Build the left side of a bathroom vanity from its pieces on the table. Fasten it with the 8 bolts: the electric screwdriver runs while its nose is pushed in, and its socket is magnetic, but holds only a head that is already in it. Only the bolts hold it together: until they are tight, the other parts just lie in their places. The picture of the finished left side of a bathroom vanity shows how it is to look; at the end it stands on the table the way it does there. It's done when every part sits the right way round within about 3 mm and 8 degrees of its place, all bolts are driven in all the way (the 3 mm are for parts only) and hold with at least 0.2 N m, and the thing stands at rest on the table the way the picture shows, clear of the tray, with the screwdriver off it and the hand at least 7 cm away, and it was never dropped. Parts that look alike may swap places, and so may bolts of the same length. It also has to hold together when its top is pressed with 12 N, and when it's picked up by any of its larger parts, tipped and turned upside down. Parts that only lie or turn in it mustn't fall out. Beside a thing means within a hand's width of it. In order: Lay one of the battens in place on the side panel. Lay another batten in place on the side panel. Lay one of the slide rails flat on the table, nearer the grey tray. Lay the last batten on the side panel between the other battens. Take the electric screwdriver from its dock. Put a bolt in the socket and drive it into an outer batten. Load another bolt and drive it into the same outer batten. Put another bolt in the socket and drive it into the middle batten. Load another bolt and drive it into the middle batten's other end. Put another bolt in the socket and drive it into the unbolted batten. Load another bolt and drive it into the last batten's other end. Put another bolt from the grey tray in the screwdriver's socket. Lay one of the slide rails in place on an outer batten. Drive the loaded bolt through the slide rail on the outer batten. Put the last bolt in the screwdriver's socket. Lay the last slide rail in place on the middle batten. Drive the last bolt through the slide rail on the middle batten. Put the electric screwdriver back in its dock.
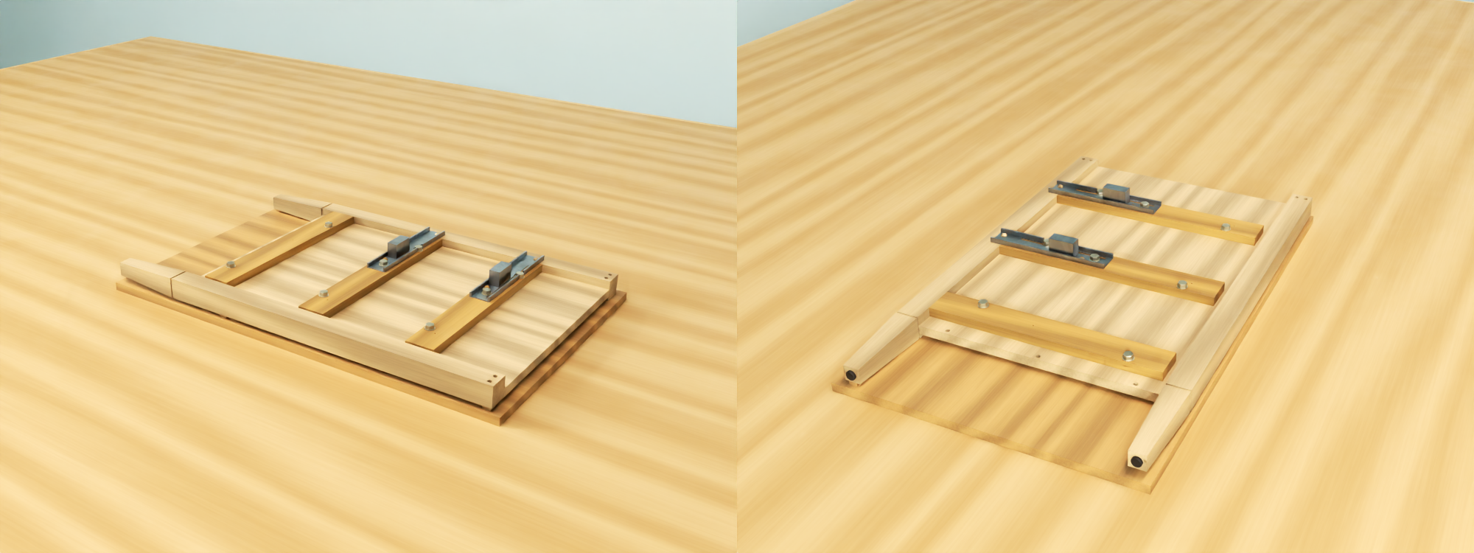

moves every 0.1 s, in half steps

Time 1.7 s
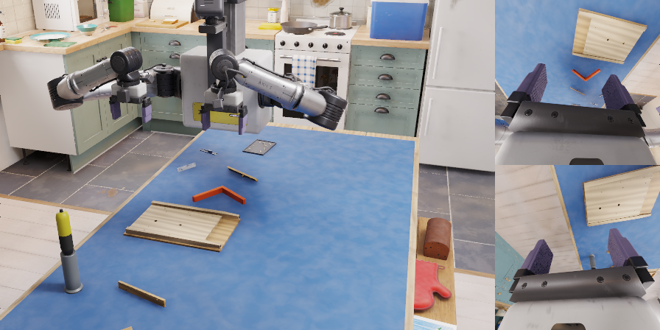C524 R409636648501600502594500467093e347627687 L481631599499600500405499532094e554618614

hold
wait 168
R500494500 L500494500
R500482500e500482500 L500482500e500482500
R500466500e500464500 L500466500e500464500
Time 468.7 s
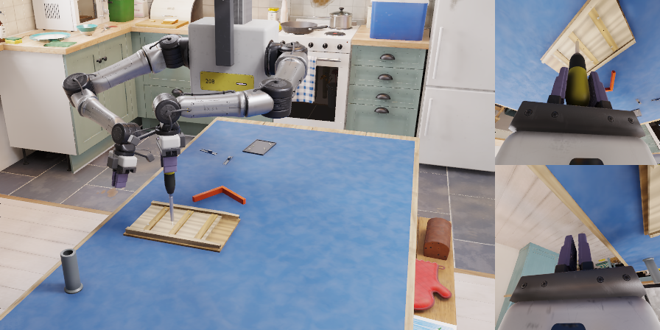C524 R391699658482597482569499428007e347636726 L440664609498600500471499596032e520616634

L498516501
L500512500
L500508500
L502506499
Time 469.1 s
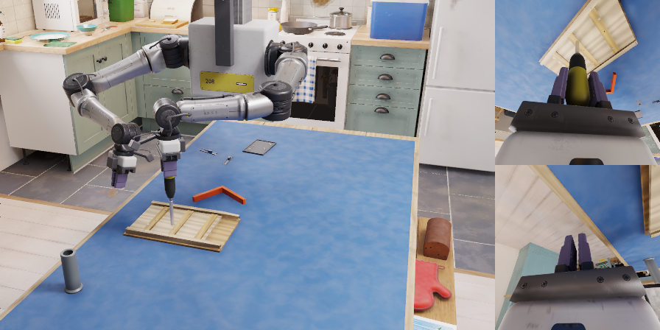C524 R391699658482597482569499428007e347636726 L440668609498600500471499596032e519618634

L500504500
L500504500
L500504500
L500502500
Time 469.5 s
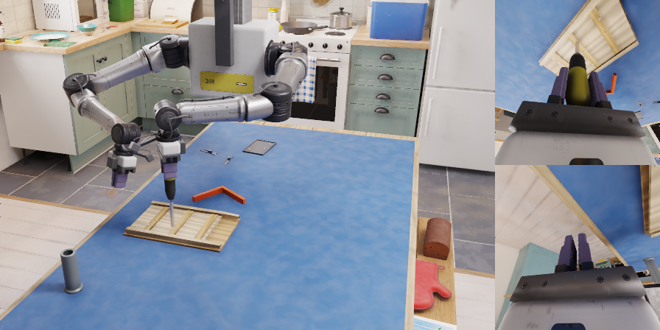C524 R391699658482597482569499428007e347636726 L440669609498600500471499596032e520618634

hold
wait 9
L500500500
L500502500
L499504498
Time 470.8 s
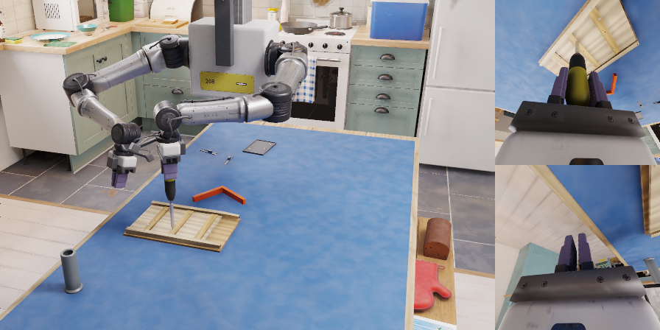C524 R391699658482597482569499428007e347636726 L440670609498600500471499596032e520619634

L499506498
L498508501
L500510500
L500510500
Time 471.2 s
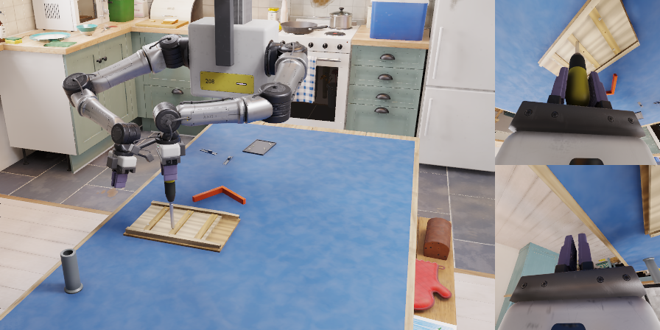C524 R391699658482597482569499428007e347636726 L440671609498600501471499596032e519619634

L500510500
hold
hold
hold
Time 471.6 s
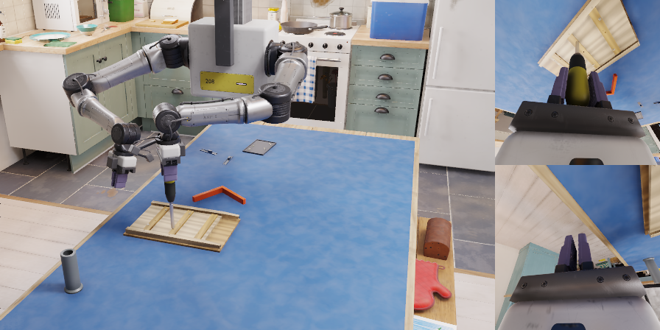C524 R391699658482597482569499428007e347636726 L440671609498600501471499596032e519620634

hold
L500508500
hold
hold
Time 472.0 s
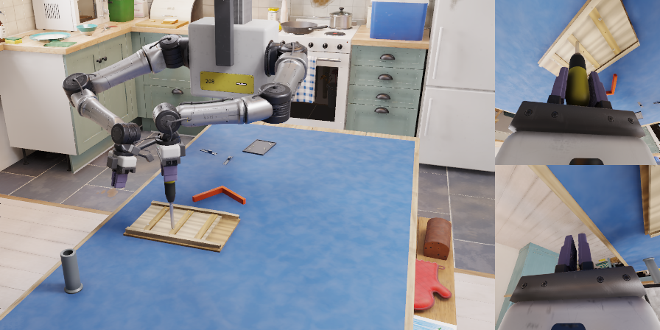C524 R391699658482597482569499428007e347636726 L440671609498600501471499596032e519620634

L501508502
hold
hold
L500508500
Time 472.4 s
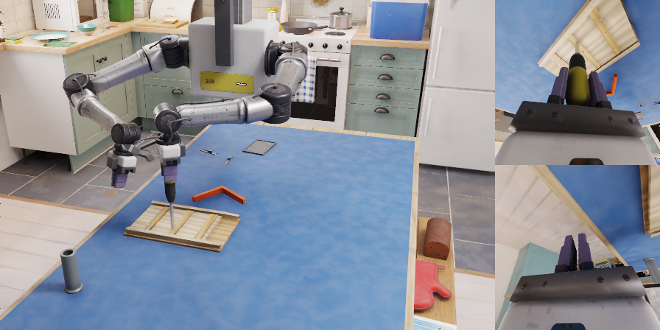C524 R391699658482597482569499428007e347636726 L440671609498600501471499596032e519620634

hold
L500508500
hold
hold
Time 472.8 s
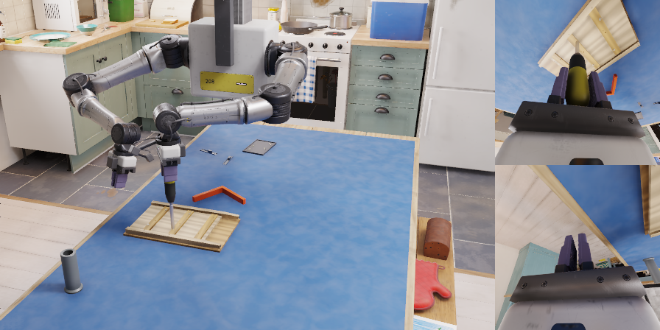C524 R391699658482597482569499428007e347636726 L440671609498600501471499596032e519620634

L500510500
hold
hold
L501508502
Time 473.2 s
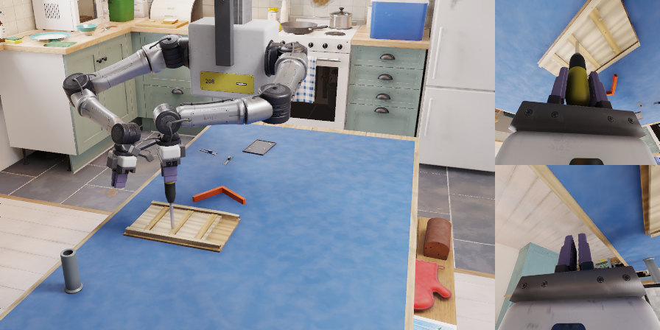C524 R391699658482597482569499428007e347636726 L440672609498600501471499596032e519620634

hold
hold
hold
hold
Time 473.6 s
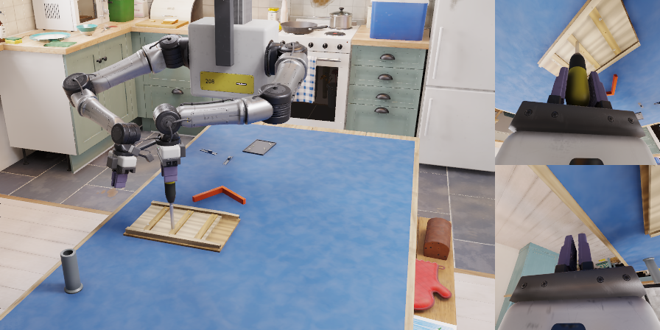C524 R391699658482597482569499428007e347636726 L440672609498600501471499596032e519620634

L500508500
hold
hold
hold
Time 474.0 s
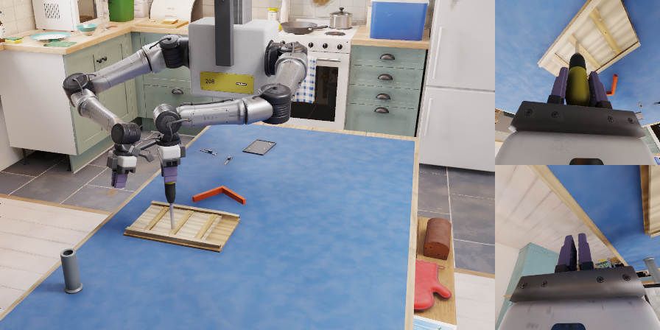C524 R391699658482597482569499428007e347636726 L440672609498600501471499596032e519620634

L500508500
L500510500
hold
hold
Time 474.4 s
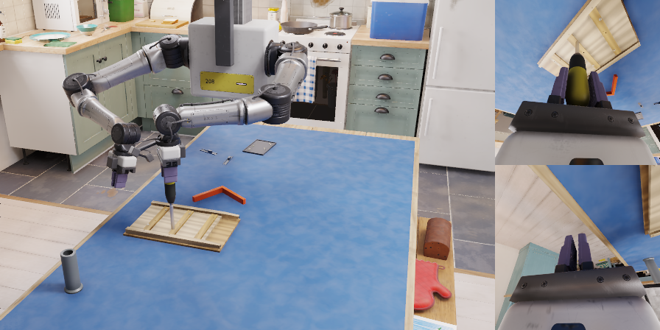C524 R391699658482597482569499428007e347636726 L440672609498600501471499596032e519620634

hold
L501508502
hold
hold
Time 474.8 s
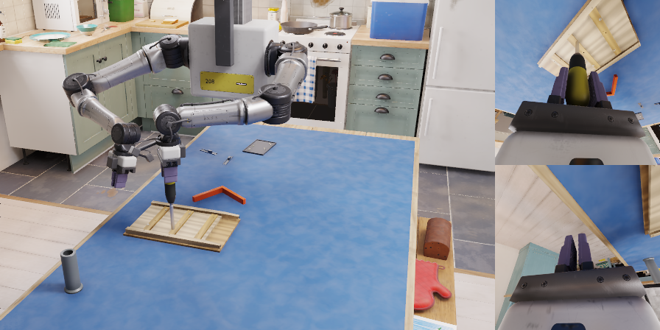C524 R391699658482597482569499428007e347636726 L440672609498600501471499596032e519620634

L500508500
hold
L500510500
hold
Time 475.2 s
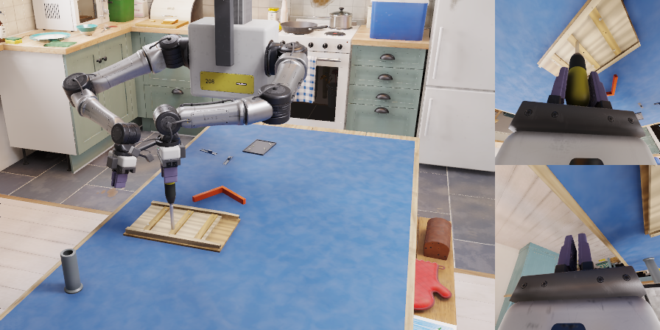C524 R391699658482597482569499428007e347636726 L440672609498600501471499596032e519620634

hold
hold
hold
hold
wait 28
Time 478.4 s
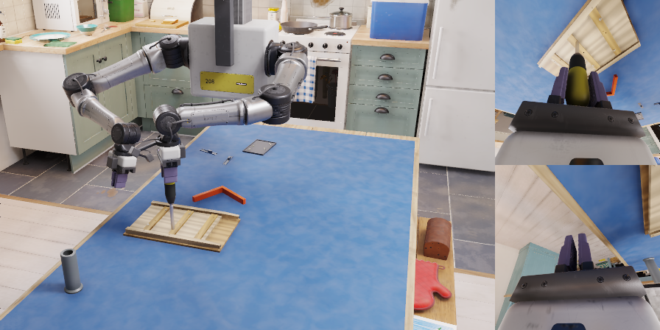C524 R391699658482597482569499428007e347636726 L440672609498600501471499596032e519620634

hold
hold
hold
hold
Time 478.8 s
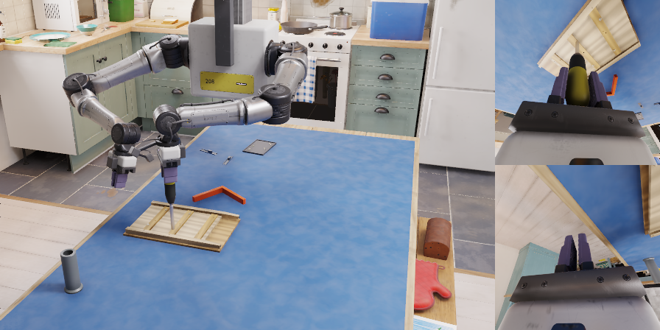C524 R391699658482597482569499428007e347636726 L440672609498600501471499596032e519620634

hold
hold
hold
hold
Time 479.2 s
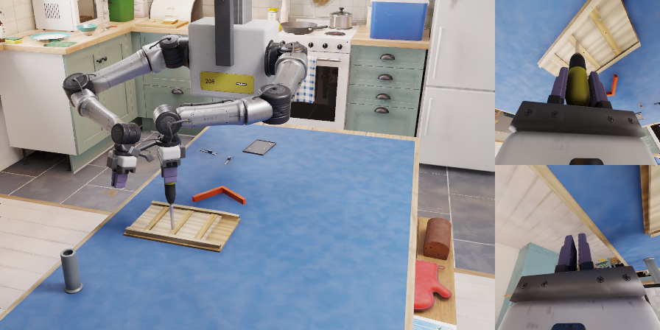C524 R391699658482597482569499428007e347636726 L440672609498600501471499596032e519620634

hold
hold
hold
hold
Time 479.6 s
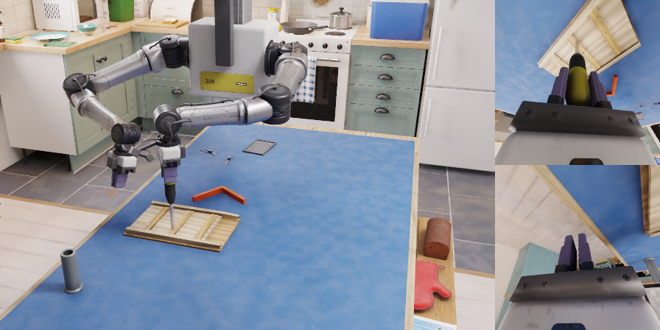C524 R391699658482597482569499428007e347636726 L440672609498600501471499596032e519620634

hold
hold
hold
hold
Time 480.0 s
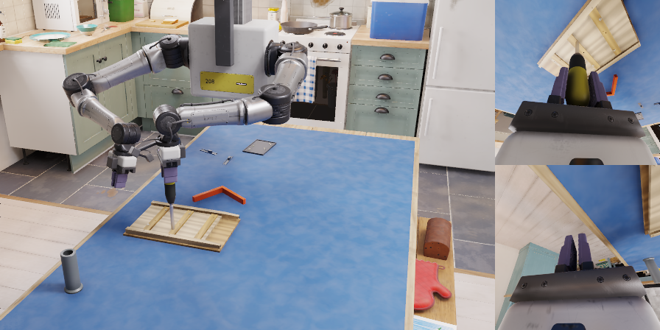C524 R391699658482597482569499428007e347636726 L440672609498600501471499596032e519620634

hold
hold
R510500498 L508506503498500505500
R522500495 L522504506497500512500
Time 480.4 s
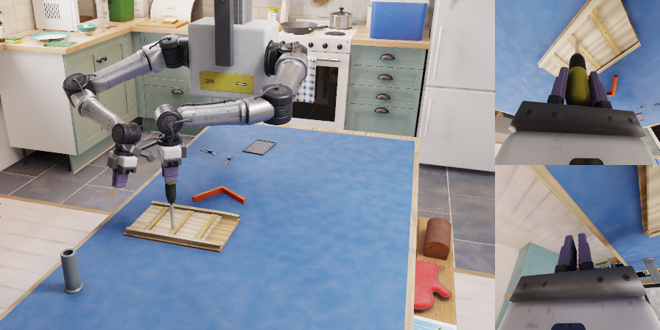C524 R392699657482597482569499428007e348636725 L441672609496600500471499596032e520620634

R545500487 L538504508494500522500
R567500480 L550506511493500529500e607518491
R584500473 L555510511493500534500
R591500470 L555514511493500534500
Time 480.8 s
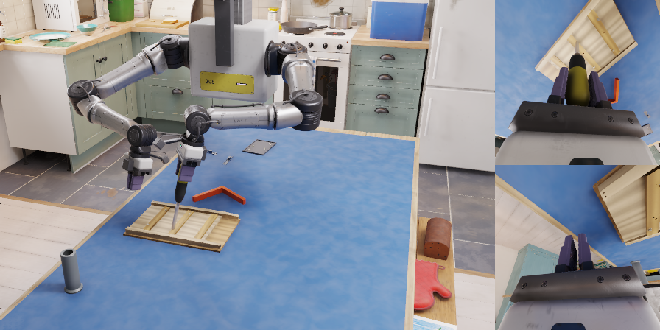C524 R407699653482597482569499428007e354640716 L451672611471596495472497596031e542625632

R596500470 L549516512493500529500
R598500469 L539514509494500522500
R598500469 L524508505497500512500
R593500469 L512500503499500503500
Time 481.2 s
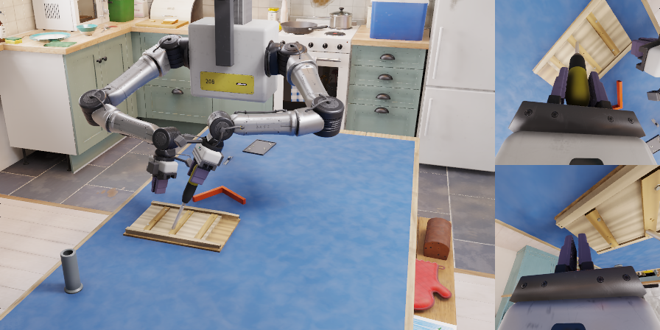C524 R429699646482597482569499428007e368644701 L457674613456589491472496596032e559631635

R593500469 L508488503
R593502469 L512478502
R588502471 L528468503501500497500
R576500474 L551464507501500493500
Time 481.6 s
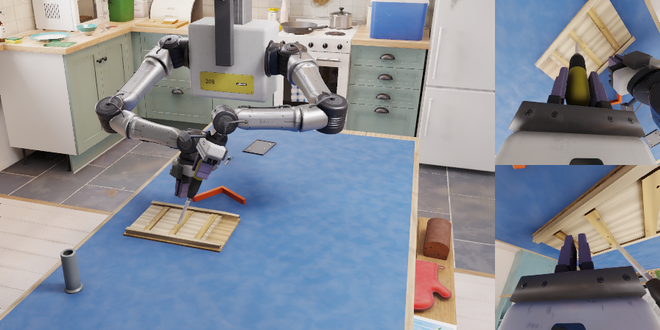C524 R448700639482597482569500428007e384647689 L462669614459591491472496596032e561628635

R557498480 L572462510503500486500
R536500487 L586464513504500479500e554458509
R519500494 L593468514505500476500
L595470514507500475500
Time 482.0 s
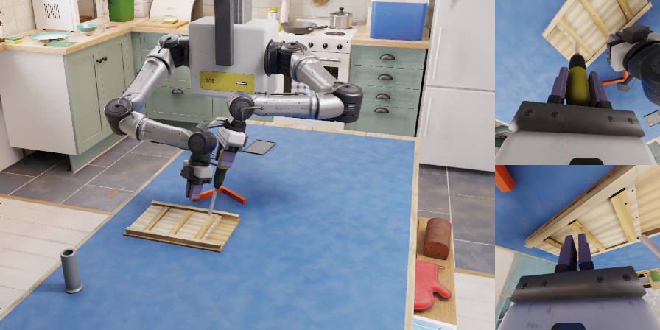C524 R455699637482597482569500428007e393647685 L481662616474596494471498596032e573620637

L597472513507500475500
L595472514505500476500
R499500498 L587476510506500478500
L574482510505500481500
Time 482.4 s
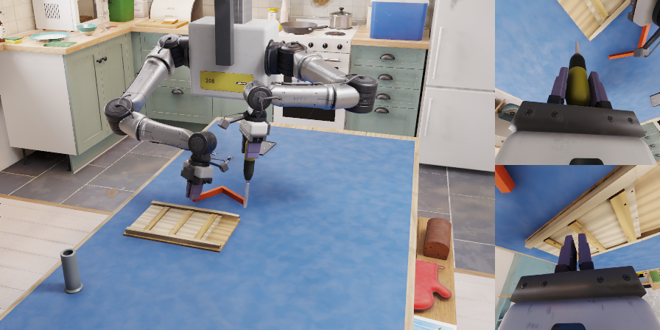C524 R455699637482597482569499428007e393647685 L501657619491600498471499596032e584615642

L557488506504500485500
L539492505502500490500
L520494502502500495500
hold
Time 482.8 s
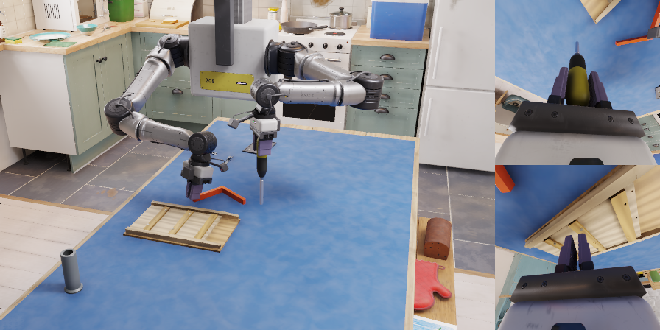C524 R455699637482597482569499428007e393647685 L509656620497600500471499596032e589613644

L502498499
hold
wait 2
B499500500
B494500500
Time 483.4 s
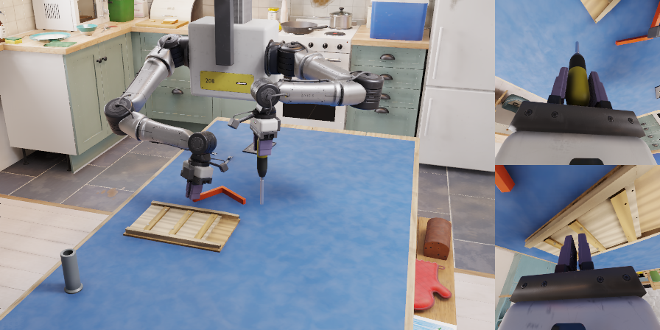C524 R455699637482597482569499428007e393647685 L509656620497600500471499596032e589613644

B486500500
B477500500
B469500500
B461500500
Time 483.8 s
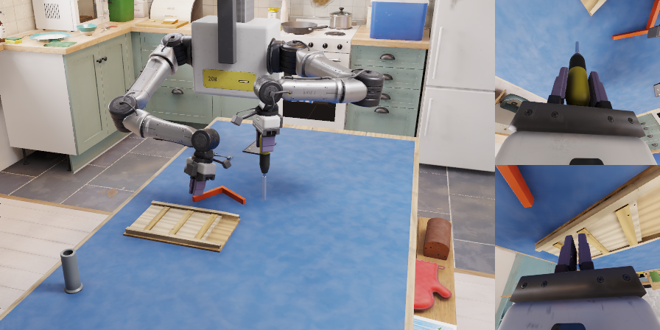C524 R458699645482597482569499428007e396647693 L512656629497600500471499596032e592613653

B454500500
B448499500
B443499500
B439500500
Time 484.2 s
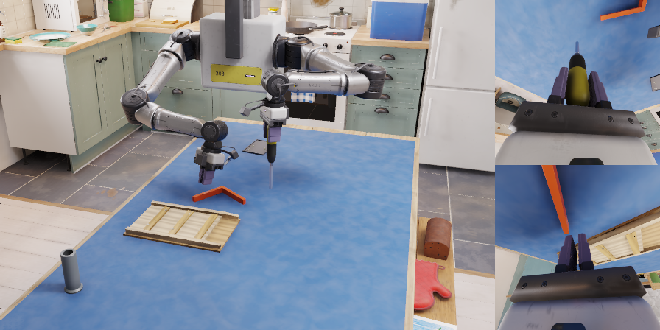C524 R465699666482597482569499428007e402647715 L518656650497600500471499596032e598613674

B435500500
B432500500
B431500499
B430499499
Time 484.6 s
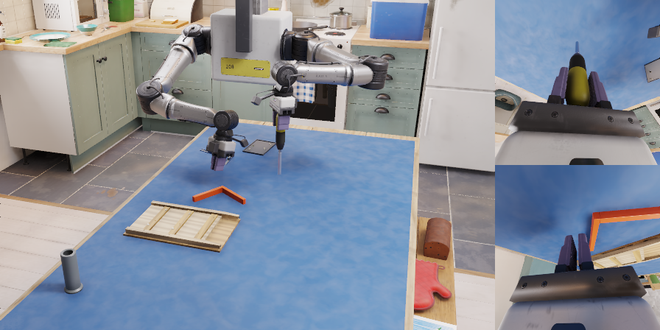C524 R473699691482597482569499428007e412647743 L526656674497600500471499596032e608613702

B430499500
B432500500
B434500500
B437499500
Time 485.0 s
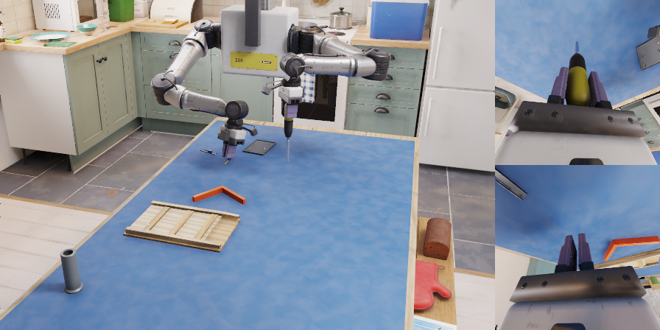C524 R483700723482597482569499428007e421647771 L537656707497600500471499596032e617613731

B442499500
B447500500
B454500500
B460500500
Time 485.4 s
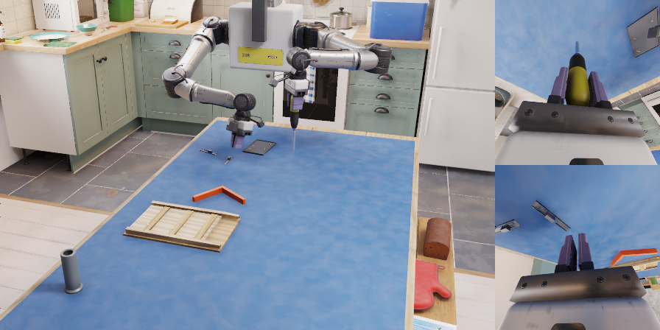C524 R491700746482597482569499428007e428647794 L544656730497600500471499596032e624613753

B467500500
B475499500
B483499500
B492500500
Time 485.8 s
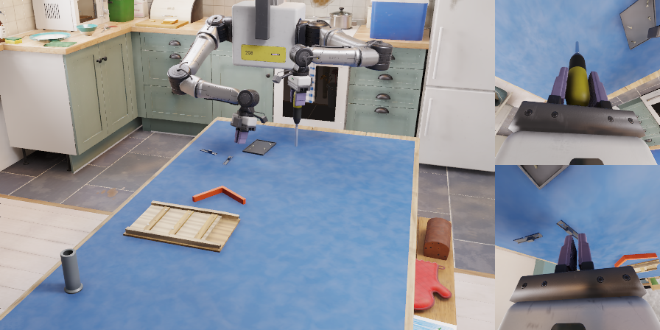C524 R494700757482597482569499428007e431647805 L547656741497600500471499596032e627613764

hold
hold
hold
hold
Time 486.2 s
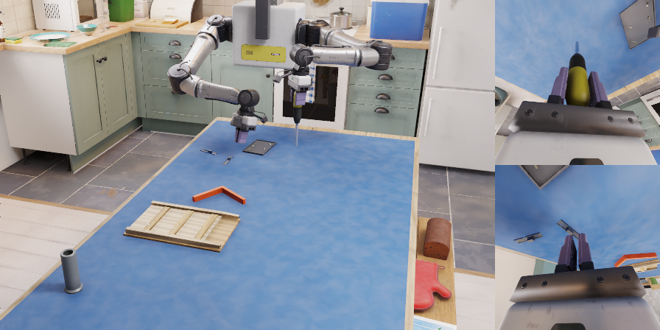C524 R494699757482597482569499428007e432647805 L547656741497600500471499596032e627613764

hold
hold
hold
hold
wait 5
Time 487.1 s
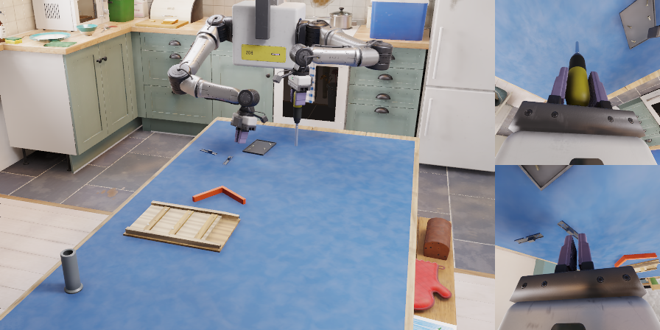C524 R494699757482597482569499428007e432647805 L548656741497600500471499596032e627613765

R502502506
R506504515
R512508534
R518510551
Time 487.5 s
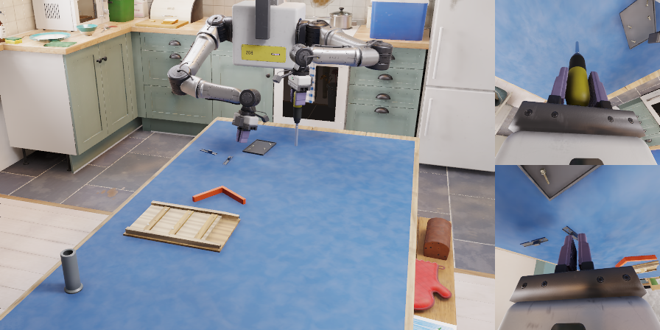C524 R496700761482597482569499428007e431648806 L548656741497600500471499596032e627613765

R520512557500498500500
R520512552
R516510543
R511506530
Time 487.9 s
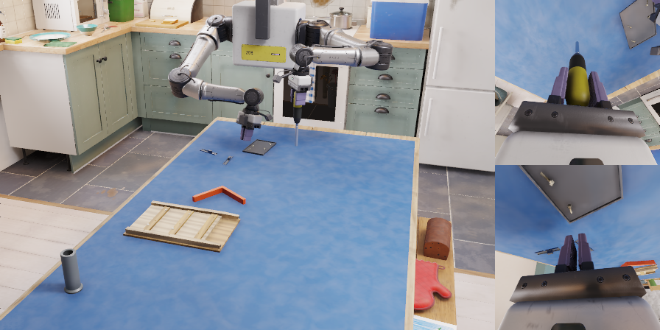C524 R500703773482597482570499428007e431651808 L548656741497600500471499596032e627613765

R504502515
R502500506
hold
hold
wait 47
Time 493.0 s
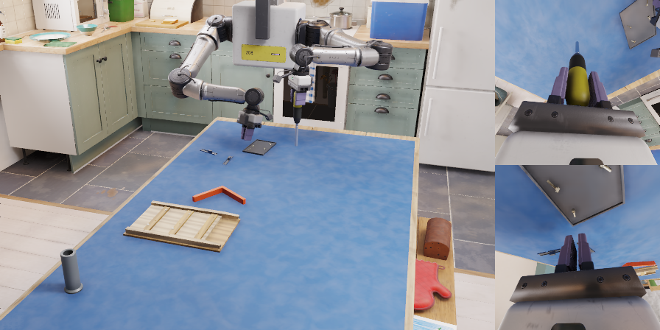C524 R500703774482597482570499428007e431652808 L548656741497600500471499596032e627613765

R500510500
R500526500498502501500
R503540501
R503546501500502500500
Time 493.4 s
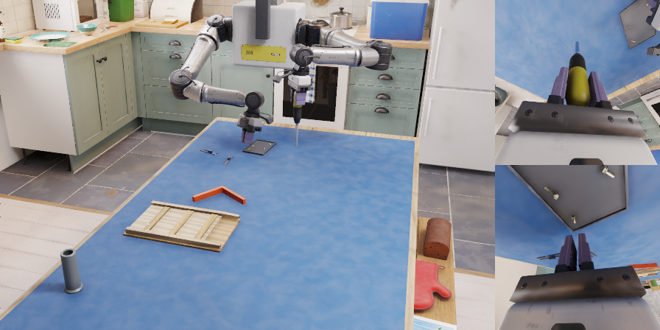C524 R501708775482596481569499428007e432654809 L548656741497600500471499596032e627613765

R501542502
R500530500
R500516500
hold
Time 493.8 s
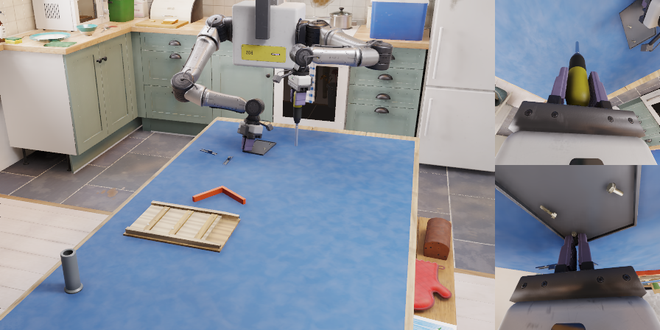C524 R501715775482597482569499427007e434657810 L548656741497600500471499596032e627613765

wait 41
R500504500500500500492
hold
hold
hold
hold
